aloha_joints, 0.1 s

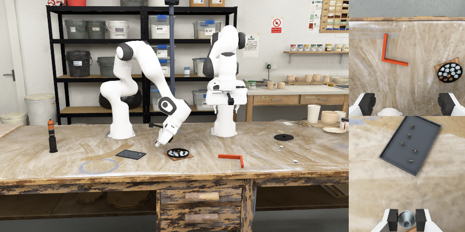R joints 29 25 13 127 -37 62 -20, 436 -114 74, 0 -61 -80, -100 0 0, 22. L joints 9 4 5 119 0 57 14, 605 231 295, 0 0 -100, 0 -100 0, 80. Camera 2013 -113 618, -97 6 -24, 6 100 0
[0.150, 0.075, 0.084, 2.077, -0.008, 0.990, 0.238, 1.00, 0.503, 0.440, 0.233, 2.215, -0.646, 1.088, -0.349, 0.27]

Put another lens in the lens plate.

[0.150, 0.075, 0.084, 2.077, -0.008, 0.990, 0.238, 1.00, 0.585, 0.524, 0.263, 2.081, -0.649, 1.196, -0.335, 0.21]
